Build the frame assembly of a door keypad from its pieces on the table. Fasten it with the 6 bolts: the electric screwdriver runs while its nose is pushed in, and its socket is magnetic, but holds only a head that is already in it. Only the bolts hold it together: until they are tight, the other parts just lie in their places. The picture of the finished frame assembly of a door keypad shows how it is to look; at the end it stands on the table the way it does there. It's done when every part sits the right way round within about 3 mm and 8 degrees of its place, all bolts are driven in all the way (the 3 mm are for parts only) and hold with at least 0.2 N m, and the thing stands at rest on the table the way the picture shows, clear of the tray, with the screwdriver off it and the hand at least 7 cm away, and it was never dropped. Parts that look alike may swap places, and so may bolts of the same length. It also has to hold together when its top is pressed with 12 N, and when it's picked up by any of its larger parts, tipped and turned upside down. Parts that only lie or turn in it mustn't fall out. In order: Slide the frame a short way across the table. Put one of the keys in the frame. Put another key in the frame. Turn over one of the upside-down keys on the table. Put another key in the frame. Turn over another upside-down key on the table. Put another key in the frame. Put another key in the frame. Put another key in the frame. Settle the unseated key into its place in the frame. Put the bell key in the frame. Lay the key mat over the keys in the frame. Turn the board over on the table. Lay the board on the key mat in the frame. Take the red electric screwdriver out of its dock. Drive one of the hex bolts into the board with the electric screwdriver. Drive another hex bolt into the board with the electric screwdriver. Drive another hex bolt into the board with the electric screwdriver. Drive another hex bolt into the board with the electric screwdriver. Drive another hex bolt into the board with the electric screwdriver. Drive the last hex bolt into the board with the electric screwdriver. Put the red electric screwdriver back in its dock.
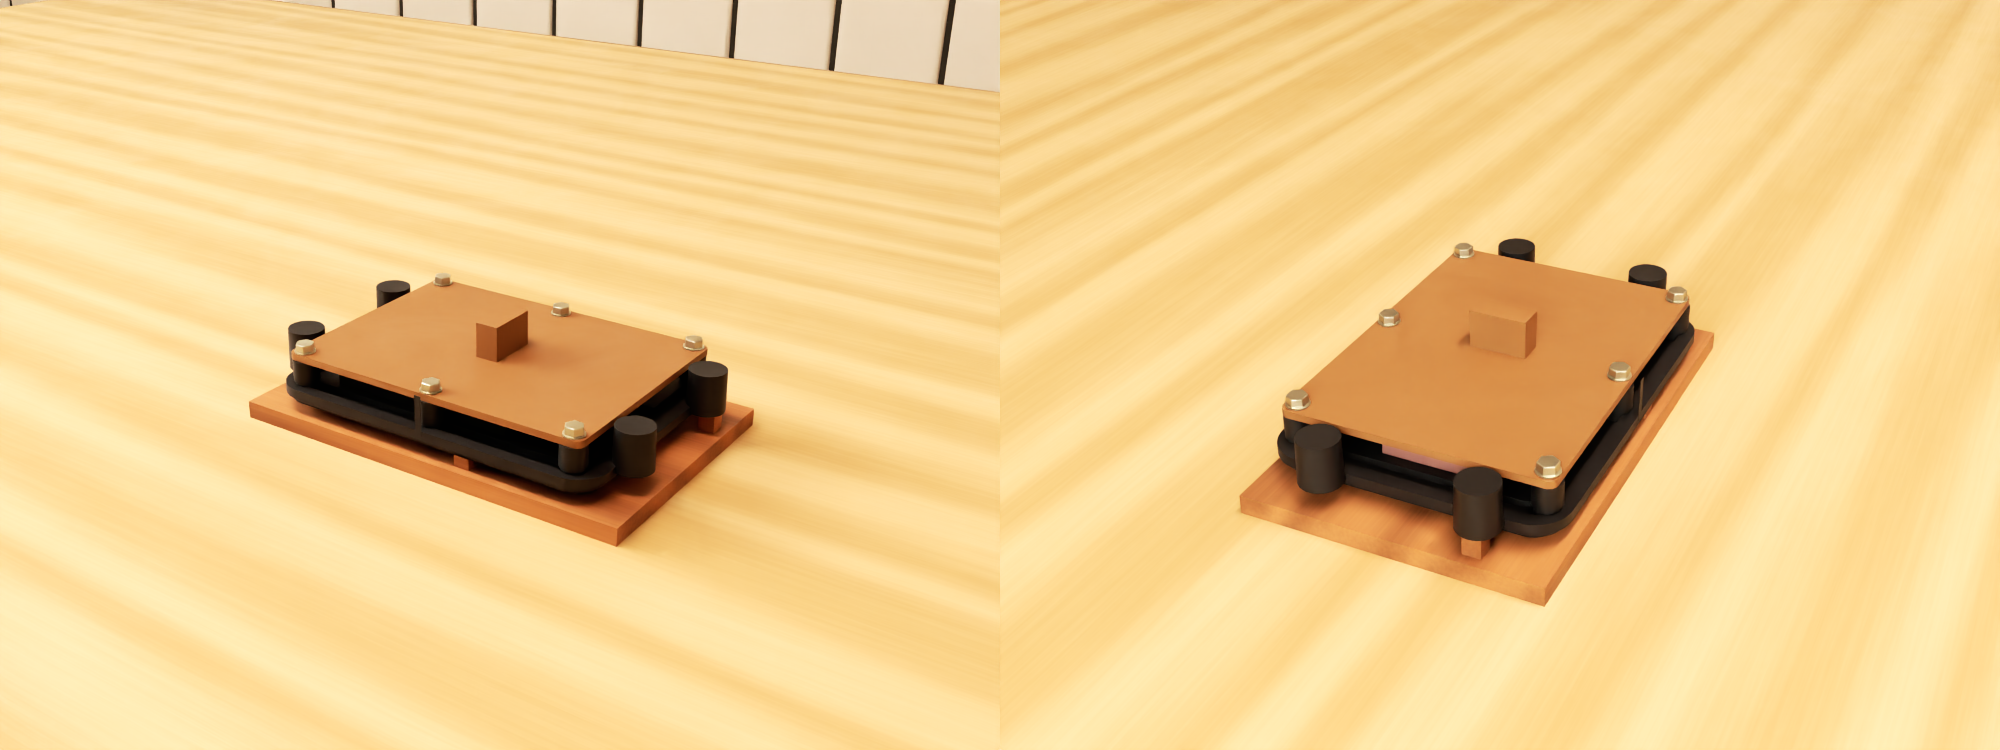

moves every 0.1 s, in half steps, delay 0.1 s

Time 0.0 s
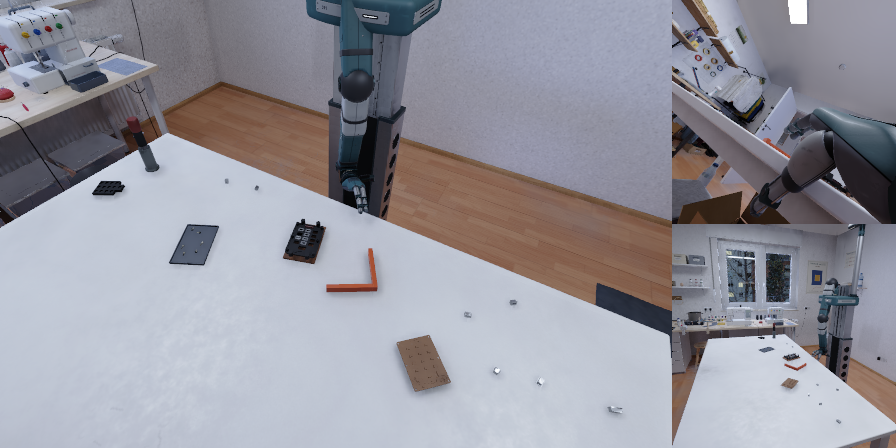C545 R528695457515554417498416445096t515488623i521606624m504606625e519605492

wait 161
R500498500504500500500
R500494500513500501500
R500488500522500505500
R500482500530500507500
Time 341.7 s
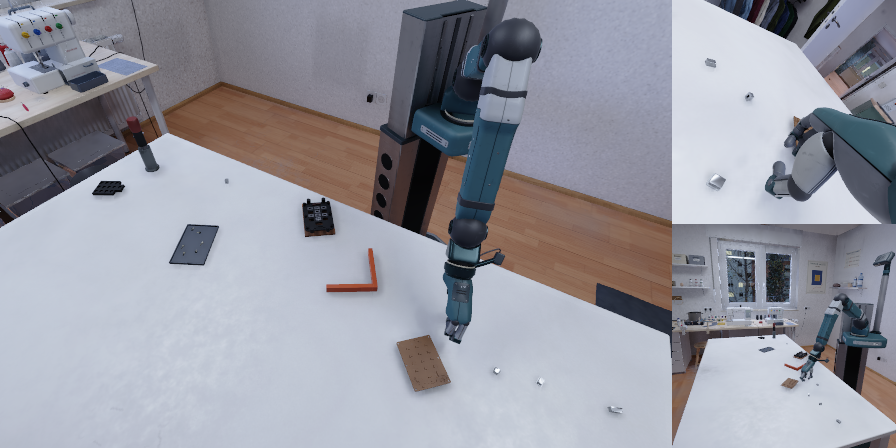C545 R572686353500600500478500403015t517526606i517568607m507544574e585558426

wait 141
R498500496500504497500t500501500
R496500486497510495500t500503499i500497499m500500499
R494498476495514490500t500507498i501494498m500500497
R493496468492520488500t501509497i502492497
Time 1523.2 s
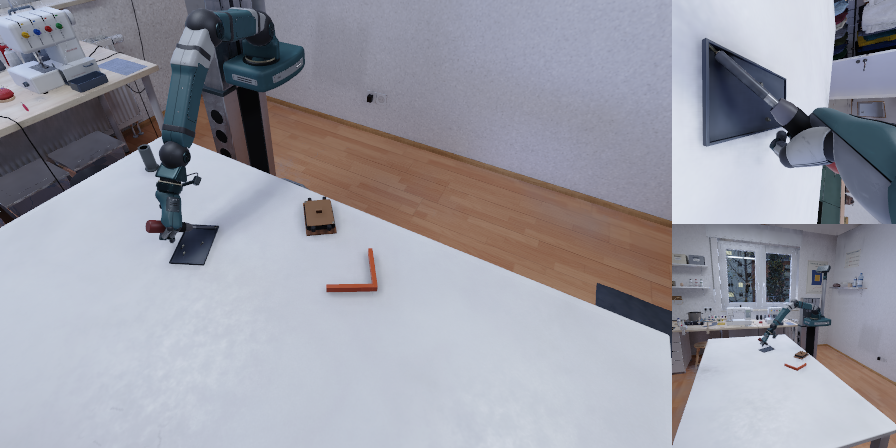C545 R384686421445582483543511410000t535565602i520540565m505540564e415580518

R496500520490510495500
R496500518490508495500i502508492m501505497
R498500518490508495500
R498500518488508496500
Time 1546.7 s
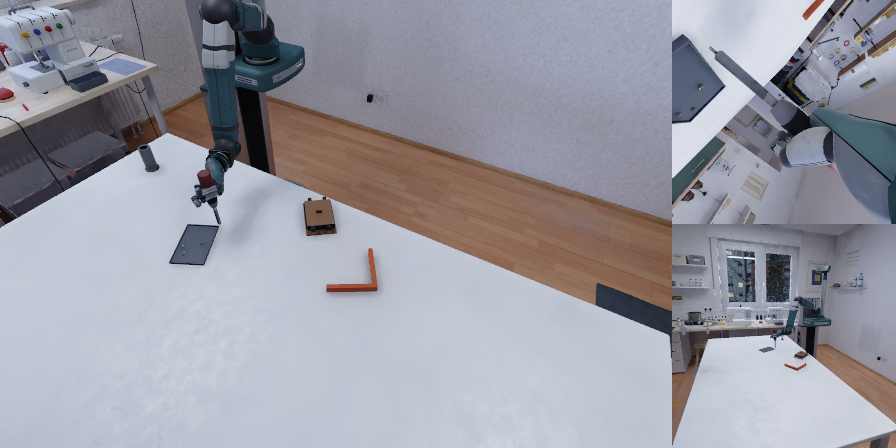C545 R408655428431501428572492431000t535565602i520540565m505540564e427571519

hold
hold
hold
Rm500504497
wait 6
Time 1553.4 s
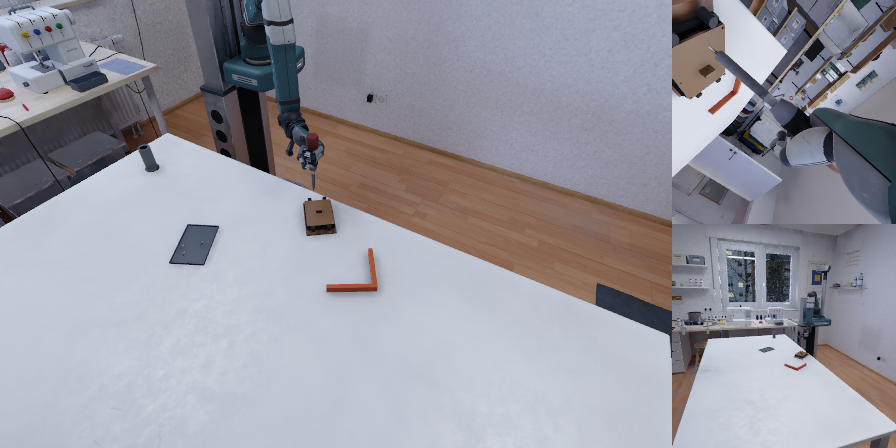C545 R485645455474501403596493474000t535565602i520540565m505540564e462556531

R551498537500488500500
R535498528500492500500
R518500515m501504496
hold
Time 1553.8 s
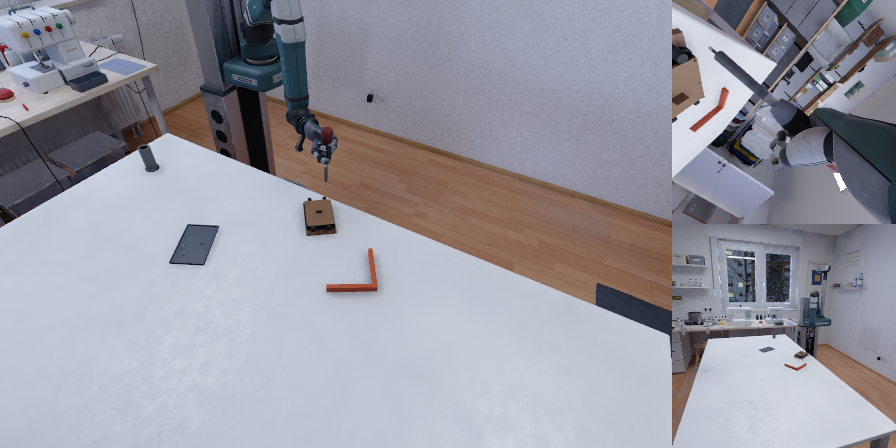C545 R494645462481500402598493481000t535565602i520540565m505540564e468556534

R501498502502500499500
R500498500
Ri501509493
hold
hold
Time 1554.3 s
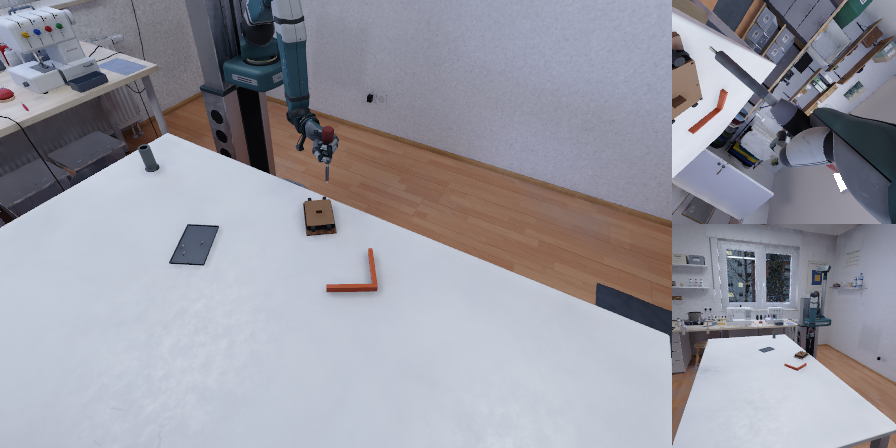C545 R495645462482500402598493482000t535565602i520540565m506540564e468556534

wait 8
Rm500504497
hold
hold
hold
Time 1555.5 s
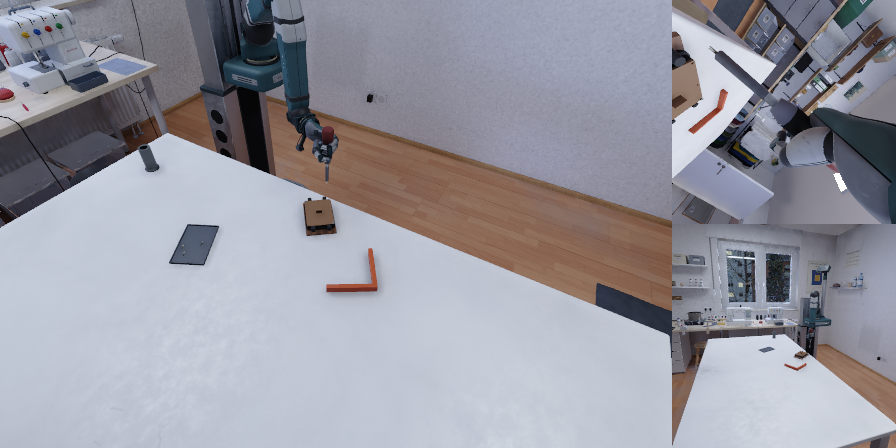C545 R495645462482501402598493482000t535565602i520540565m505540564e468556534

hold
Ri502509493
hold
hold
hold
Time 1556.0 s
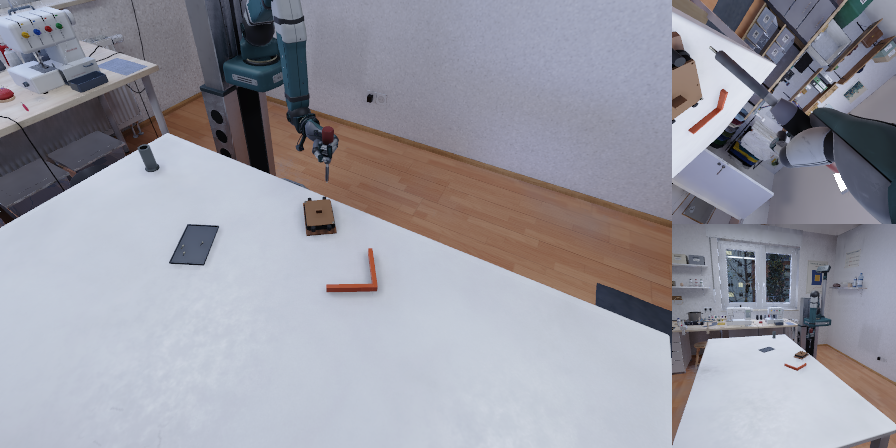C545 R495645462482501402598493482000t535565602i521540565m505540564e468556534

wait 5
Ri501509494
hold
hold
hold
Ri500509493
hold
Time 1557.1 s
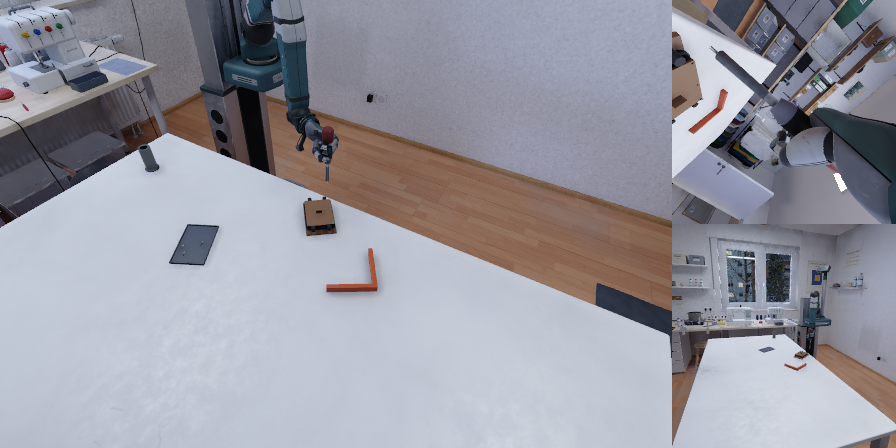C545 R495645462482501402598493482000t535565602i521540565m505540564e468556534

hold
hold
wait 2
Ri502509494
hold
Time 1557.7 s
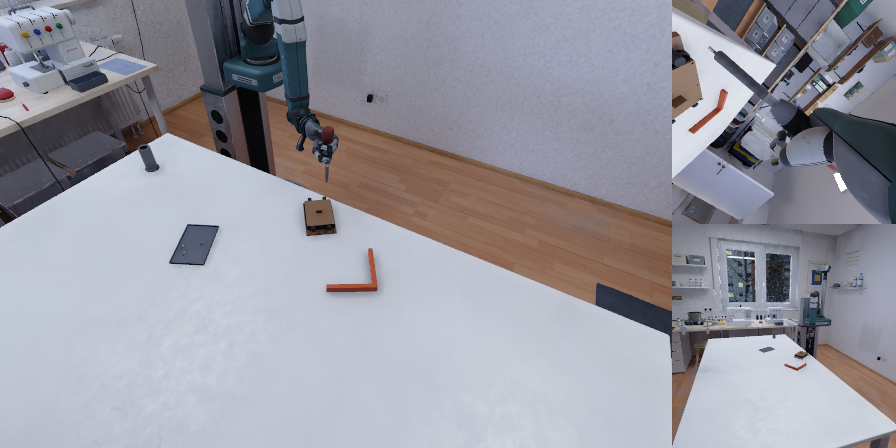C545 R495645462482501402598493482000t535565602i520540565m505540564e468556534

hold
hold
R500500489
R503504472500502500500i501509493
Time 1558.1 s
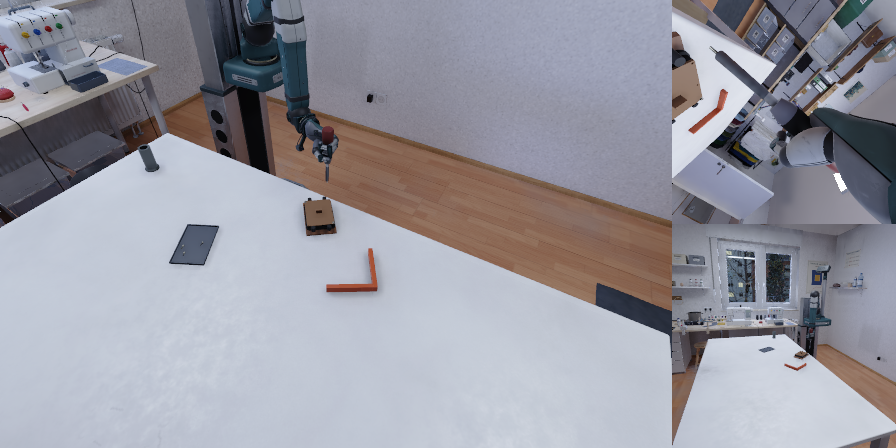C545 R495645462482501402598493482000t535565602i520540565m505540564e468556534

R505506458
R505506454502502499500
R505510460502502499500
R506512468
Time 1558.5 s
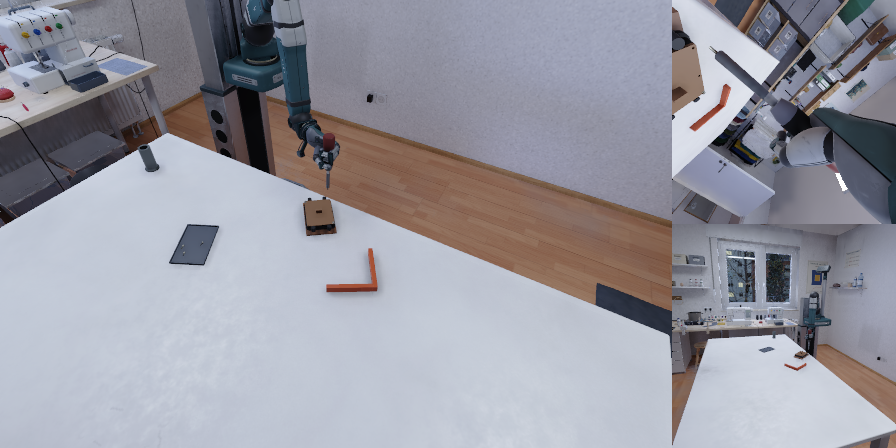C545 R495646454480500402598493480000t535565602i520540565m505540564e468559532

R504518480
R502520493502500499500
R500516500
hold
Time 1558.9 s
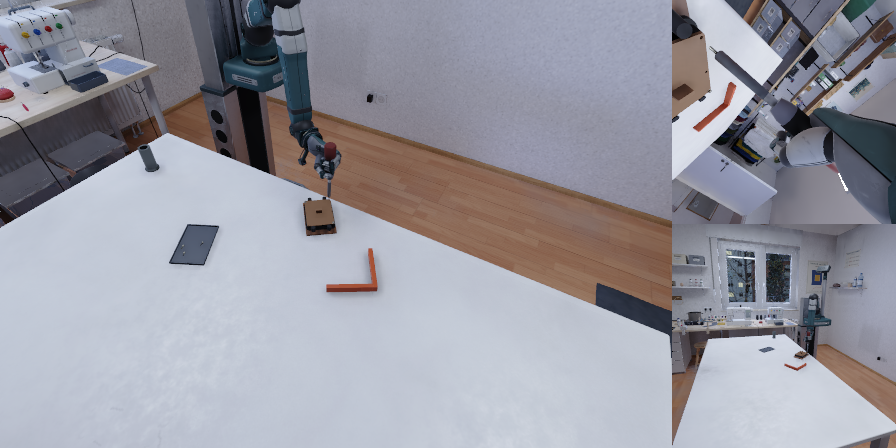C545 R496650449479500402597493479000t535565602i520540565m505540564e468563529

hold
hold
hold
hold
hold
hold
hold
R500500500
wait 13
Rm499504496
hold
hold
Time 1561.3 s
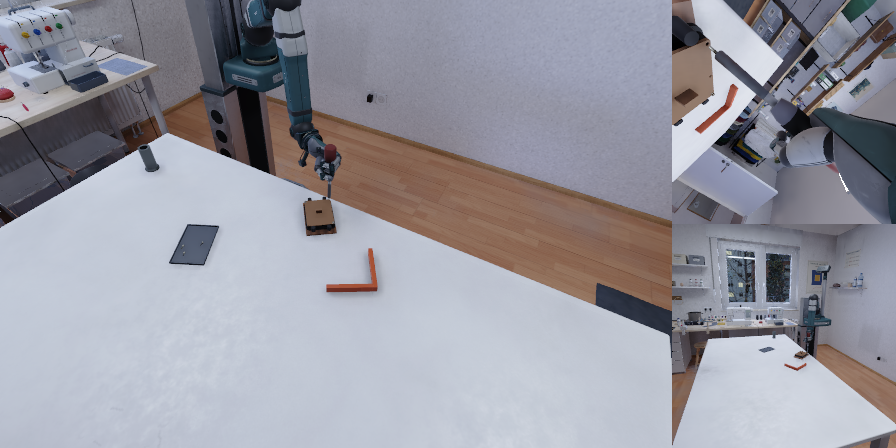C545 R496651449479500402597493479000t535565602i520540565m505540564e469564529

Rm500504496
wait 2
Rm501504497
hold
R501500502
hold
R502502499
hold
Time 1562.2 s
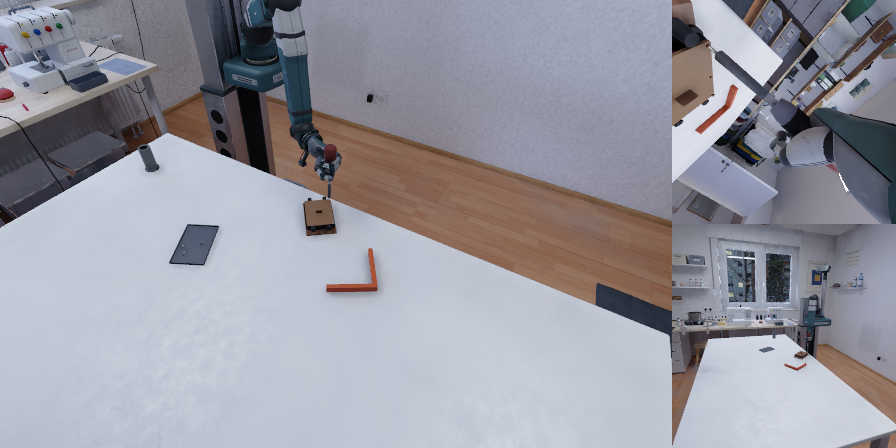C545 R496651449479500402598493479000t535565602i520540565m506540564e469564529

R503500501
R501500504
R499500504
R497498503
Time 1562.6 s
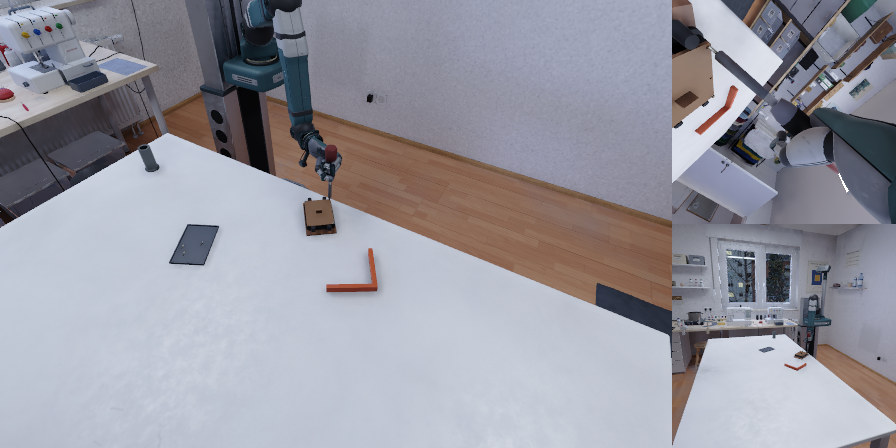C545 R497652450479500402598493479000t535565602i520540565m506540564e469564529

R497498503
R496500501
hold
R497498499
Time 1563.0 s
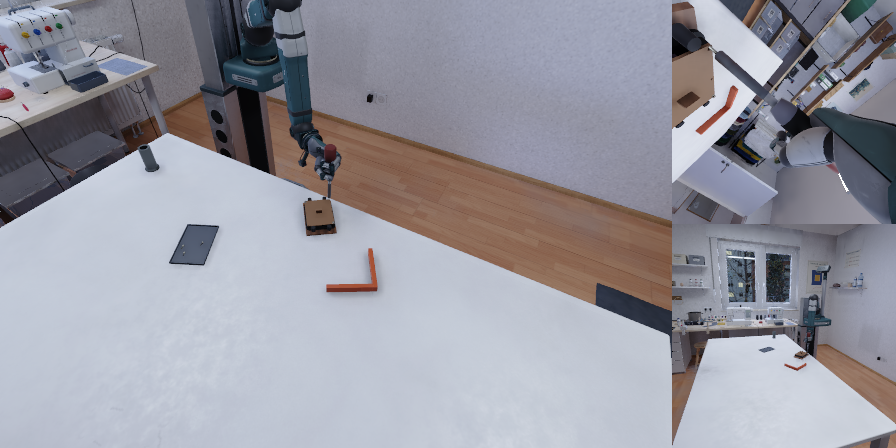C545 R496652450479500402598493479000t535565602i520540565m506540564e469564529

hold
R499500498500500500500i501509494
R501500497
hold
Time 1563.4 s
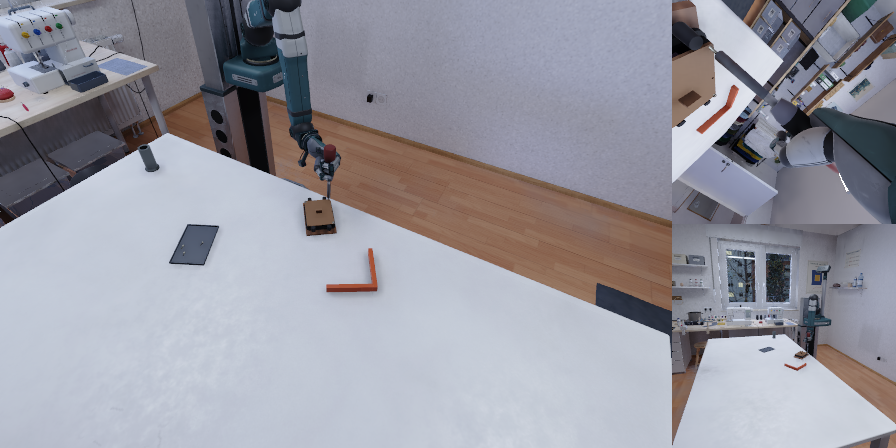C545 R496652450479500402597493479000t535565602i520540565m506540564e469564529

R502500499
R503500501
hold
R501498502
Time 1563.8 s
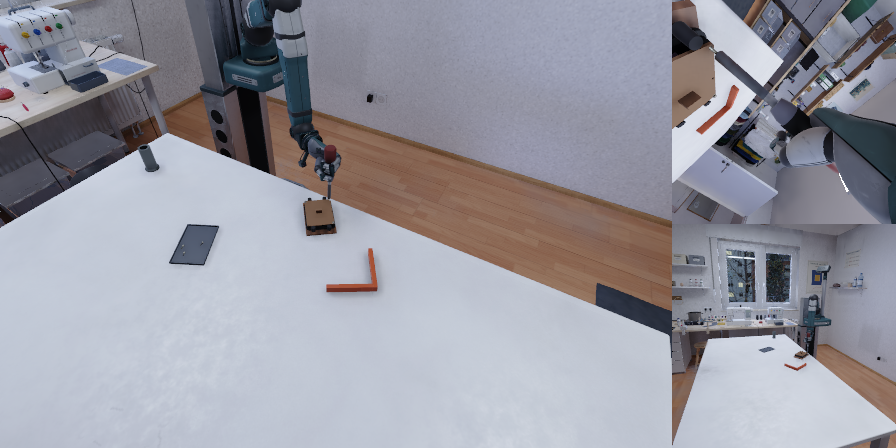C545 R496652450479500402598493479000t535565602i520540565m506540564e469565529

hold
R499498503
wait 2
R497500499
hold
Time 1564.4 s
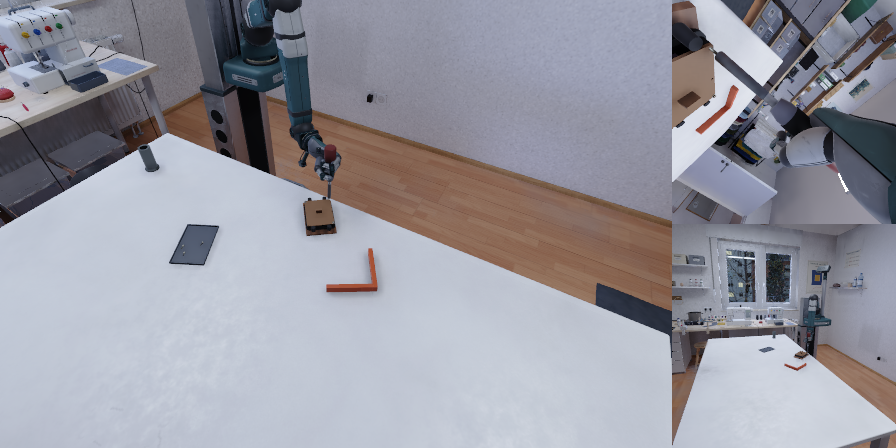C545 R496652450479500402598493479000t535565602i520540565m506540564e469564529

R499500498
hold
R502498499
hold
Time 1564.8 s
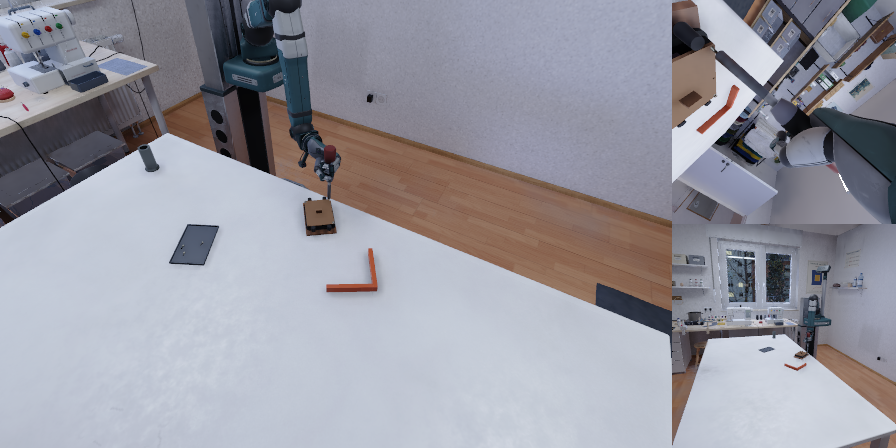C545 R496652450479500402597493479000t535565602i520540565m506540564e469565528

hold
hold
R501500502
hold
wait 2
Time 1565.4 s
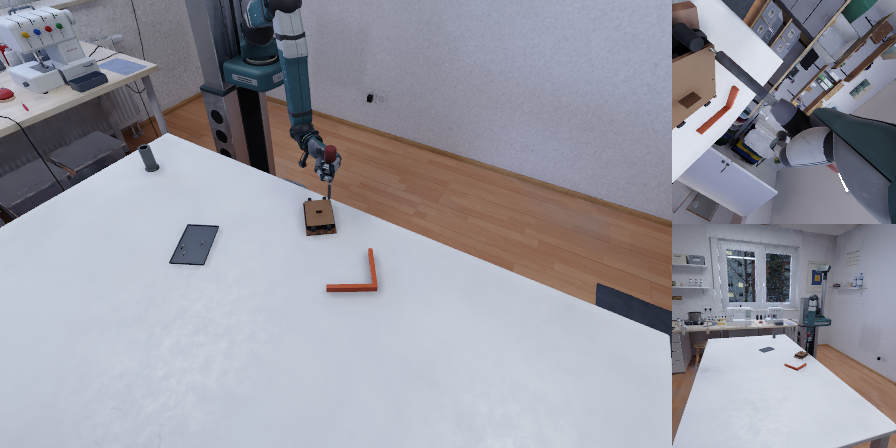C545 R496652450479500402598493479000t535565602i520540565m506540564e469565528

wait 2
Ri502509493
R500500500
R500502500m499504497
R500502500
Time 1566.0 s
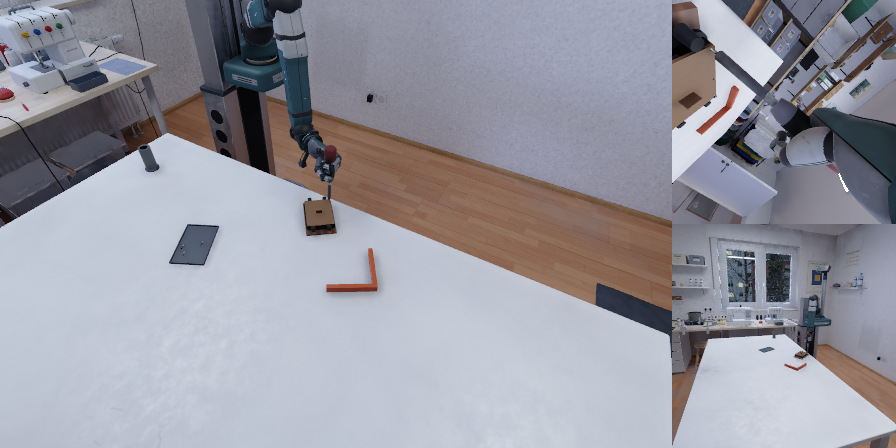C545 R496653450479500402598493479000t535565602i521540565m506540564e469565528

Ri501509493
Rm500504497
hold
hold
hold
Rm501504497
Ri501509493
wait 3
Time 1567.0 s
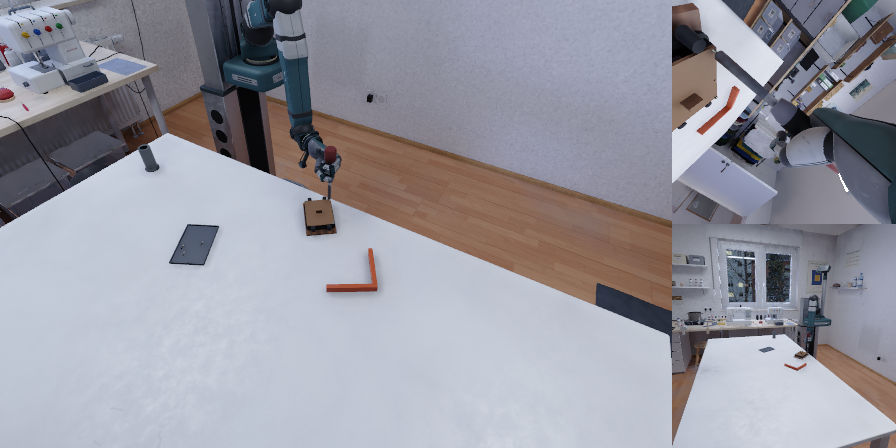C545 R496653450479500402598493479000t535565602i520540565m506540564e469565528

hold
hold
hold
hold
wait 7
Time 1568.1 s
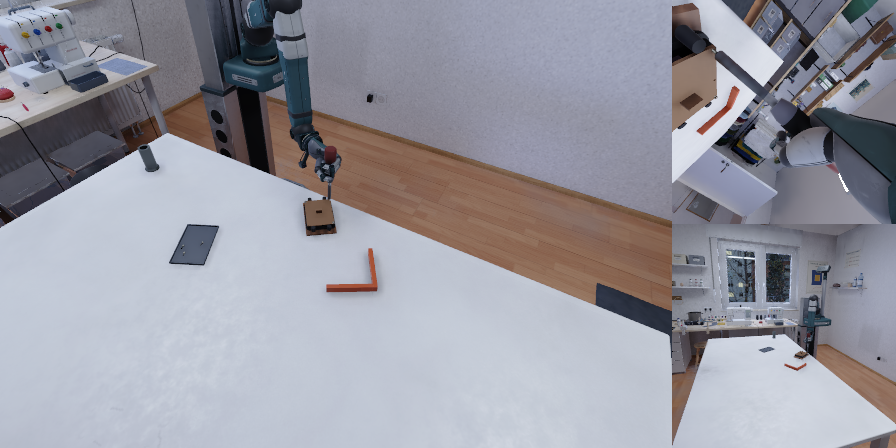C545 R496653450479500402598493479000t535565602i520540565m505540564e469565528

hold
Rm500503497
Ri500509494
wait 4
Ri502509494
R498502501
R497504499
R497506499
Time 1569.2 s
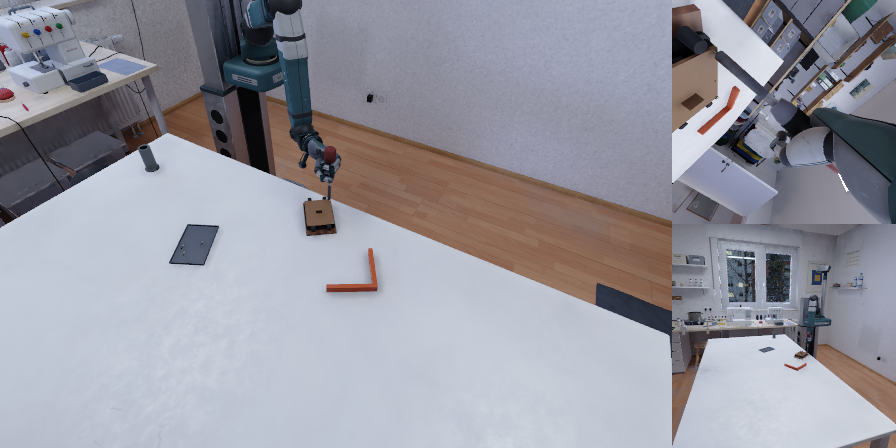C545 R496653450479500402598493479000t535565602i520540565m505540564e469565528

R497508499
R499510498
R500512500
R500510500
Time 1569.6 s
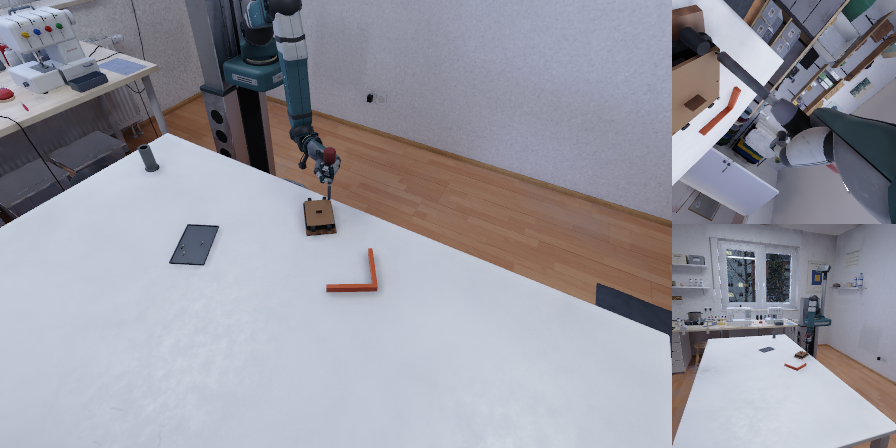C545 R496654449479501402597492479000t535565602i520540565m505540564e469566528

hold
Ri501509493
Rm500503497
hold
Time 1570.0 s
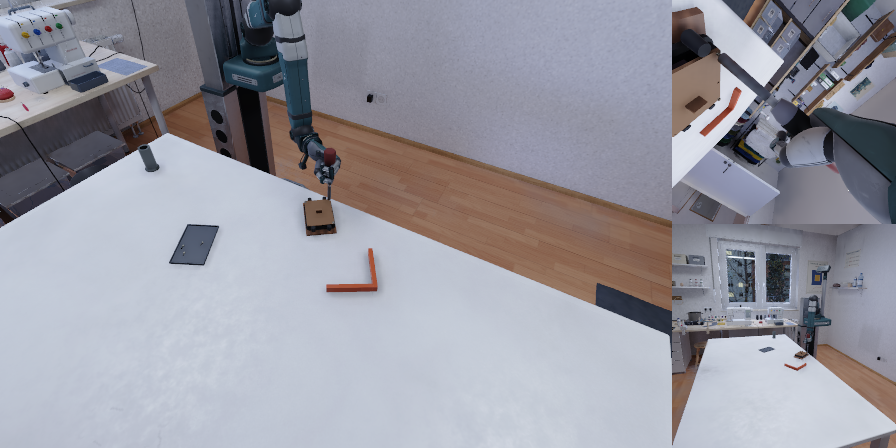C545 R496654449479502402597492479000t535565602i520540565m505540564e469566528

hold
hold
hold
hold
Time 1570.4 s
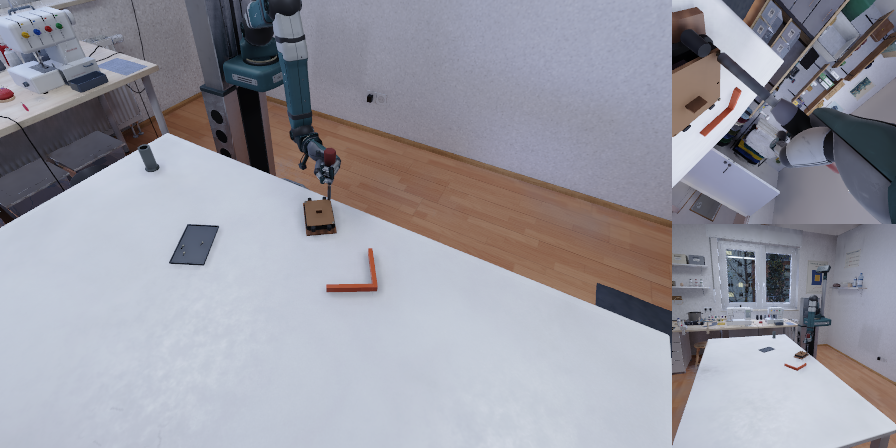C545 R496654449479502402597492479000t535565602i520540565m505540564e469566528

hold
hold
hold
hold
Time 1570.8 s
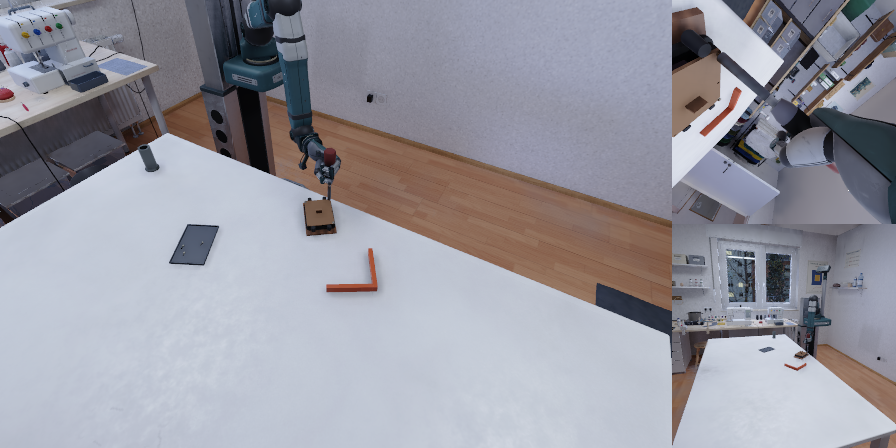C545 R496654449479501402597492479000t535565602i520540565m505540564e469566528

hold
R499504503
R499500504
R501498504
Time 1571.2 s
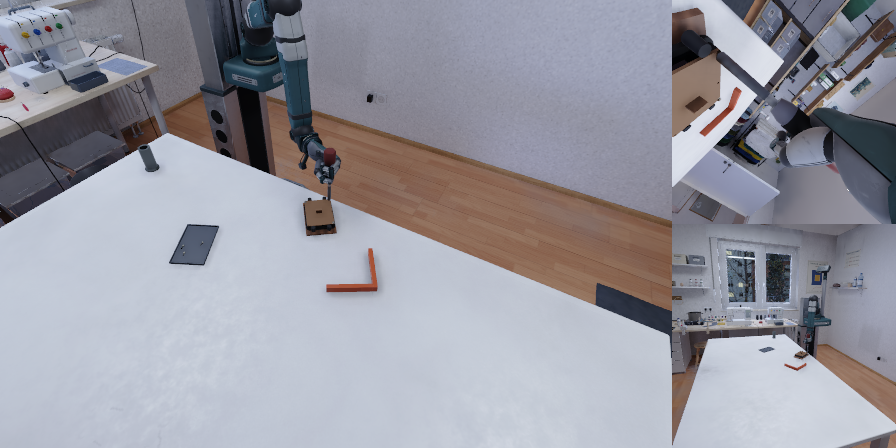C545 R496654449479501402597492479000t535565602i520540565m505540564e469566528

hold
R501500502i502509494
hold
hold
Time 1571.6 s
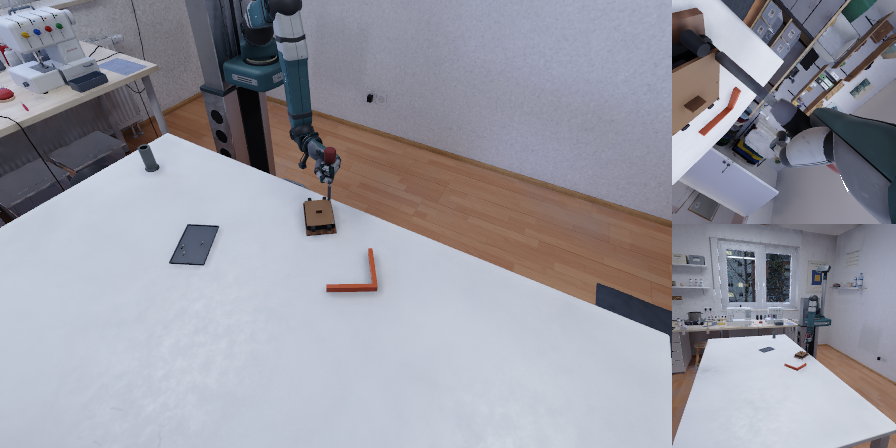C545 R496654450479501402597493479000t535565602i521540565m505540564e469566528

R500500500
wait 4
Rm500502498
Ri501509493
hold
hold
hold
Ri501509494
hold
Rm501503497
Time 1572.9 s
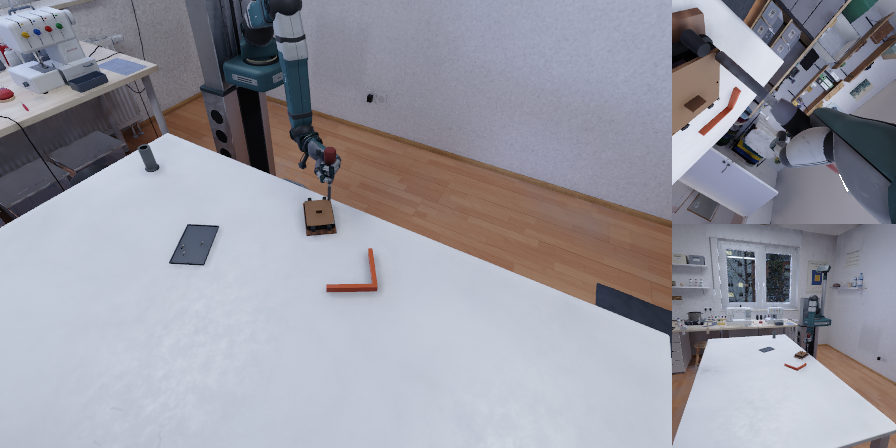C545 R496654450479500402598493479000t535565602i520540565m505540564e469566528

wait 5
Ri500509493m500503497
hold
hold
hold
Rm500503497
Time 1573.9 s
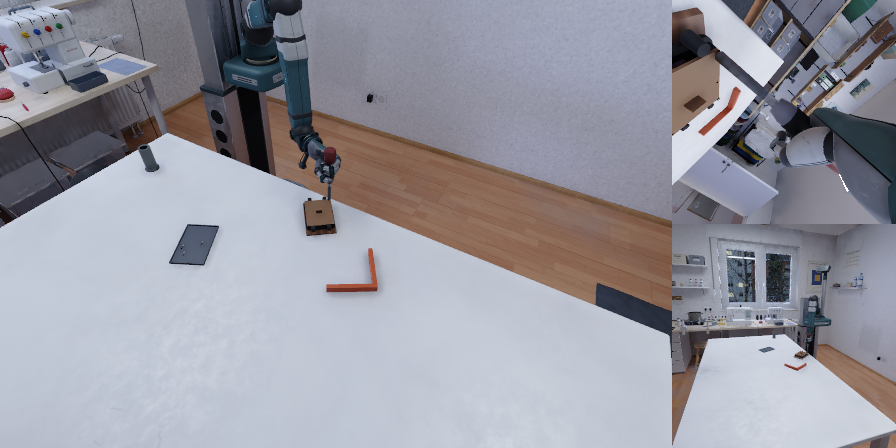C545 R496654450479500402597493479000t535565602i520540565m506540564e469566528

Ri502509494
hold
hold
hold
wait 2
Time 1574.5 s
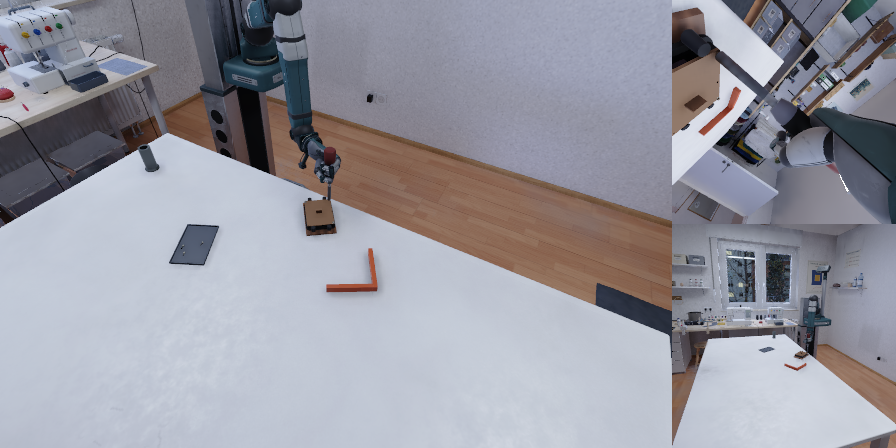C545 R496654450479501402597493479000t535565602i520540565m506540564e469566528

Ri501509493
Rm499503497
hold
hold
Rm500503497
hold
hold
Rm501503497
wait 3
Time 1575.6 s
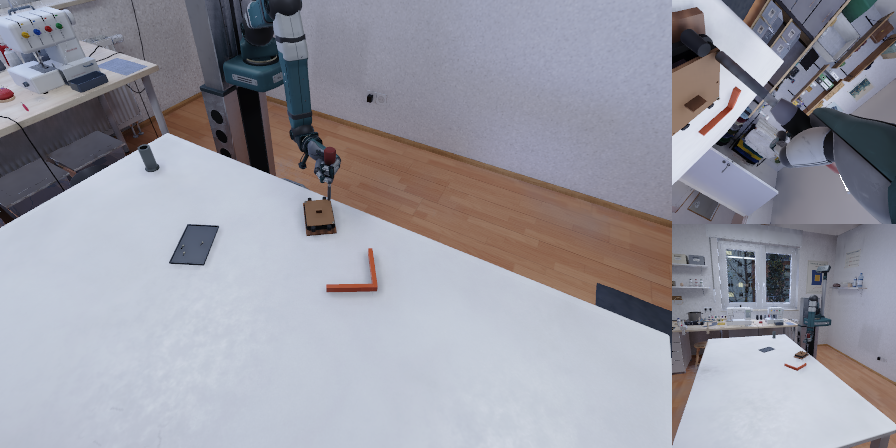C545 R496654450479500402597493479000t535565602i520540565m505540564e469566528

hold
hold
hold
hold
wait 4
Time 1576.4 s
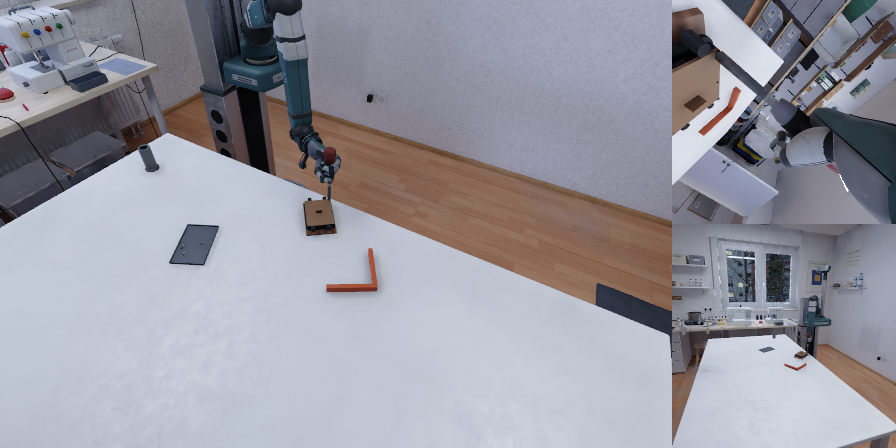C545 R496654450479500402597493479000t535565602i520540565m506540564e469566528

hold
hold
Rm500503498
hold
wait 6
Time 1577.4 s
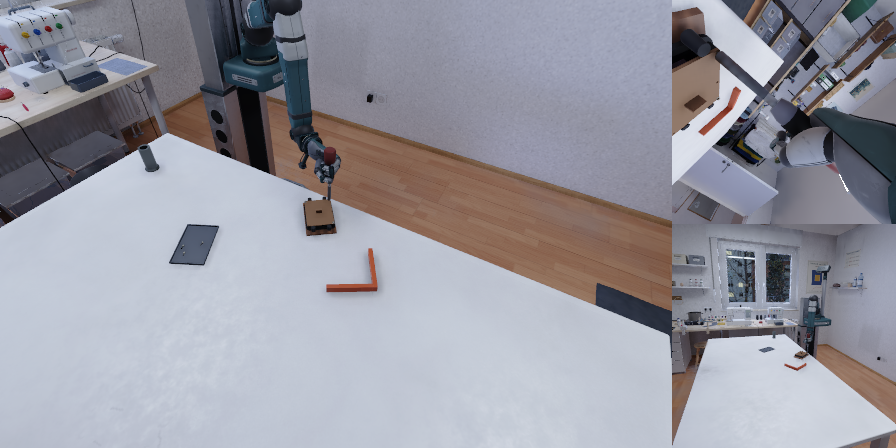C545 R496654450479500402597493479000t535565602i520540565m505540564e469566528

hold
Rm500503497
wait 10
Ri502509494
hold
hold
Ri501509494
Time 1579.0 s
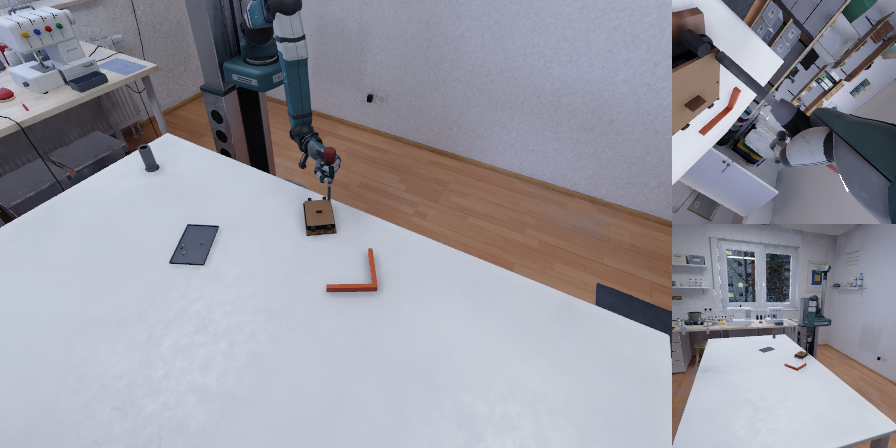C545 R496654450479501402598493479000t535565602i521540565m505540564e469566528

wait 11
Ri501509493
hold
R499502498
R497508497
R497512497
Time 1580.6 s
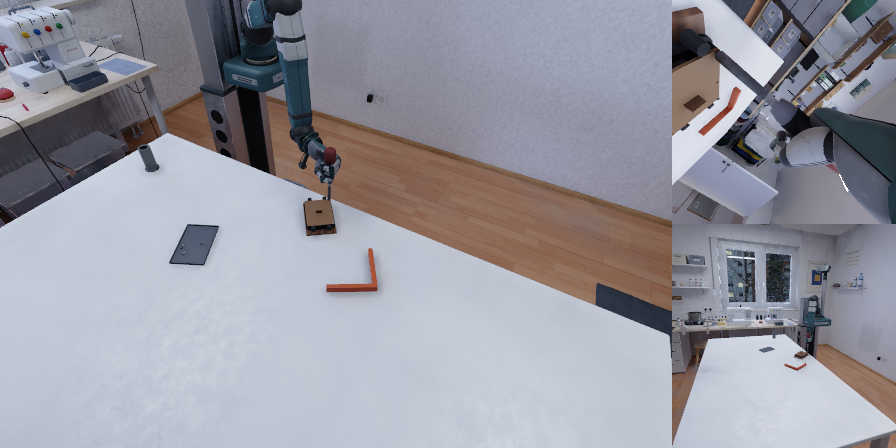C545 R496654449479500402597493479000t535565602i520540565m505540564e469566528

R496516495i501509494
R497516497
R495516498
R497518499499500503500
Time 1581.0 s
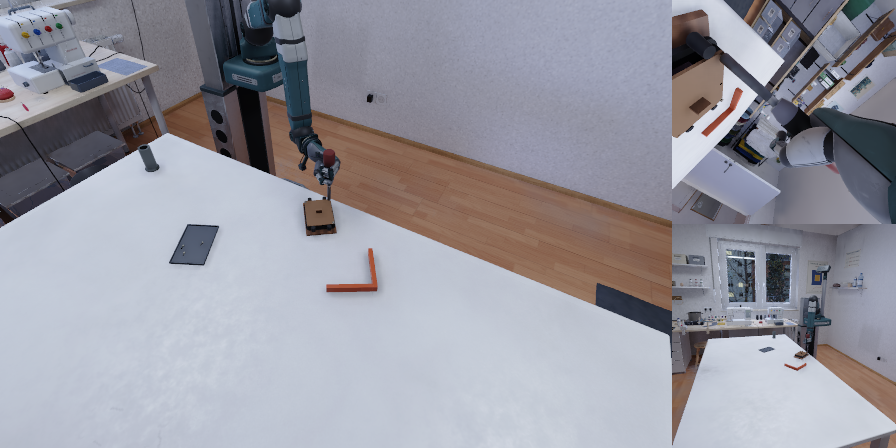C545 R495655449478502402597492478000t535565602i520540565m505540564e469567527

R497520499497500503500
hold
R500518500
hold
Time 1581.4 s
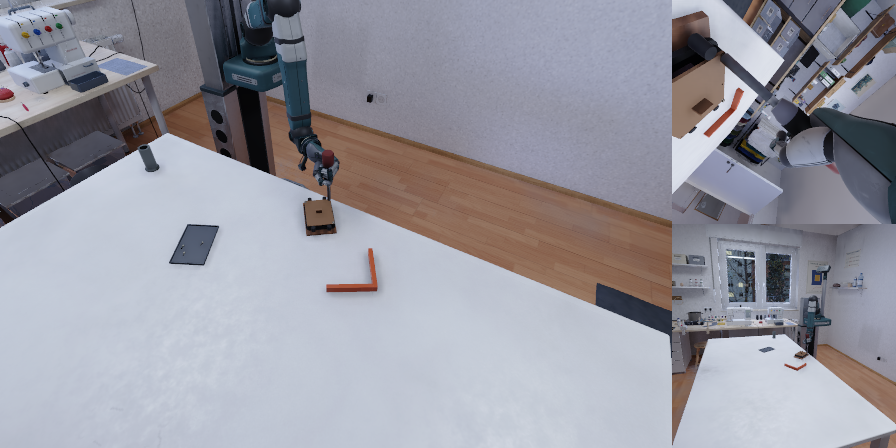C545 R495656448478504403597491478000t535565602i520540565m505540564e468567527

hold
hold
hold
hold
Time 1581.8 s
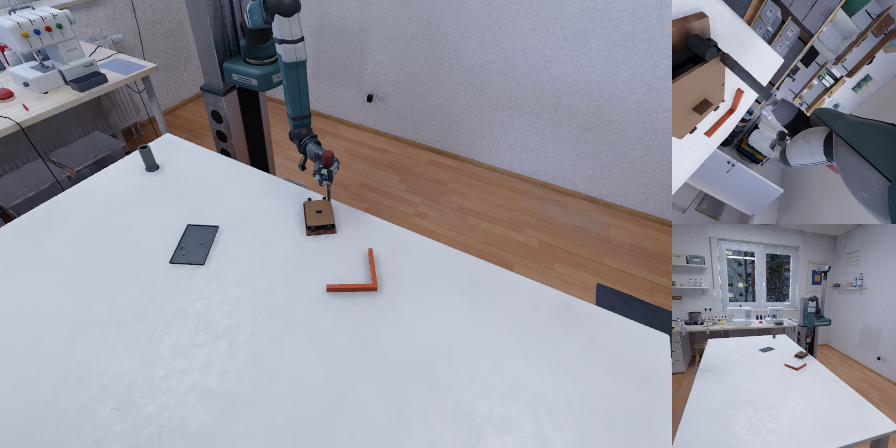C545 R495656448478504403597491478000t535565602i520540565m505541564e468567527

Rm501502496
Ri501509493
hold
hold
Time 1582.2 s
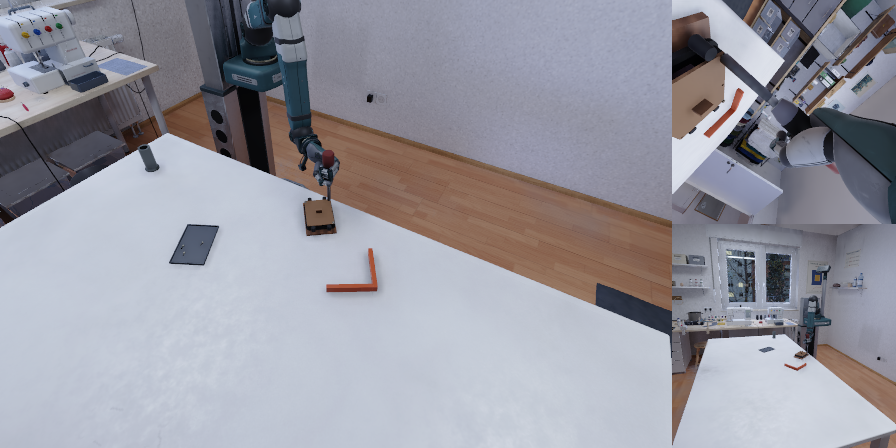C545 R495656448478504402597491478000t535565602i520540565m506540564e469567527

hold
hold
Ri502509493
hold
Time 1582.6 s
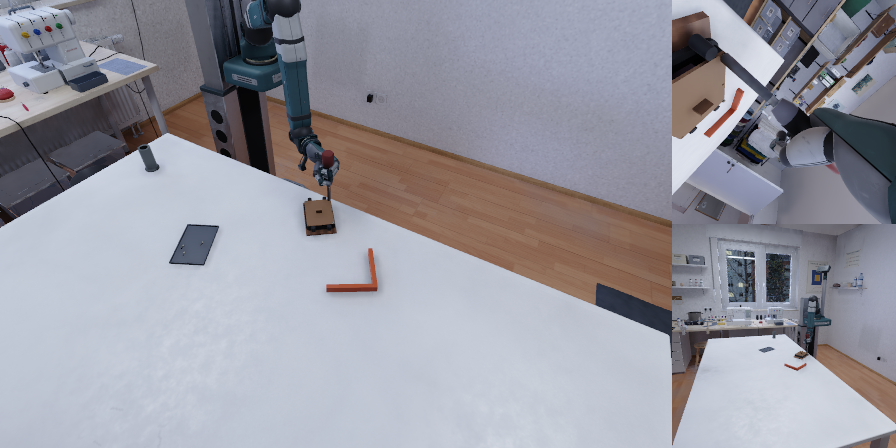C545 R495656448478504403597491478000t535565602i520540565m506540564e468567527

hold
Rm500503496
hold
hold
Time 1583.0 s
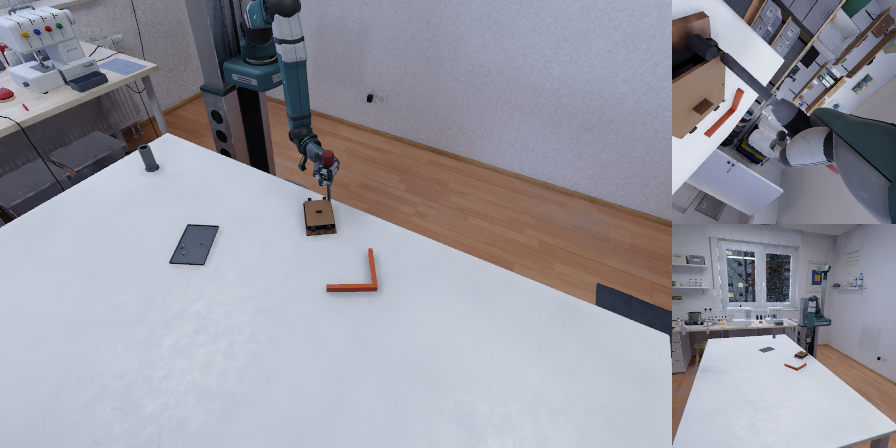C545 R495656448478504403597491478000t535565602i520540565m506540564e468567527

hold
Rm500503497
hold
R503512501i501509494
R506502504
R506496506495498504500
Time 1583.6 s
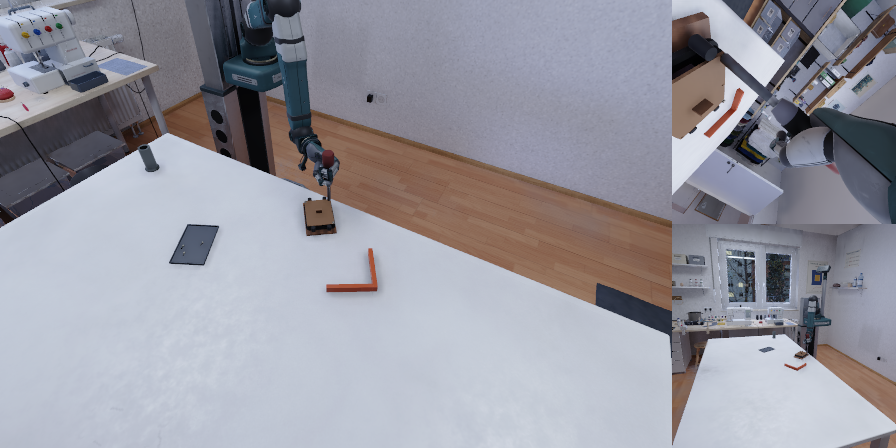C545 R495656449478504402597491478000t535565602i520540565m505540564e468567527

R503494501499500503500
R495500493506502498500
R489508481516504492500
R484512474525506487500
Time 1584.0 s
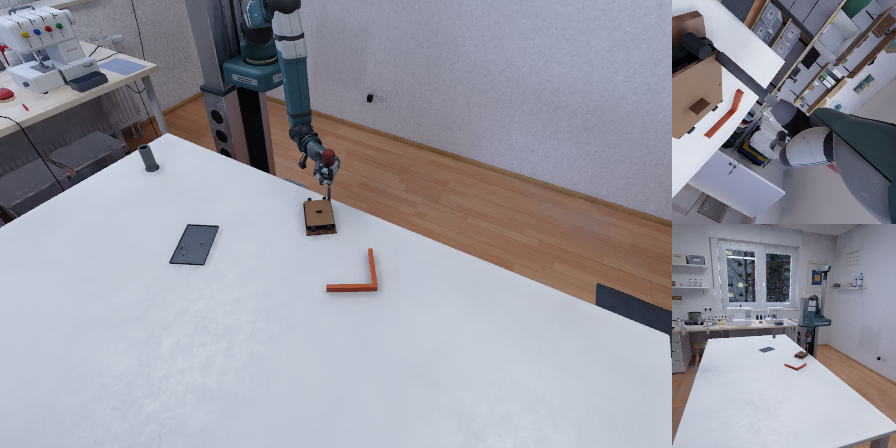C545 R495655448478508403597491477000t535565602i520540565m505540564e468565528

R482516472529508486500
R479518471529508486500
R481518475527508486500
R485516482522508490500
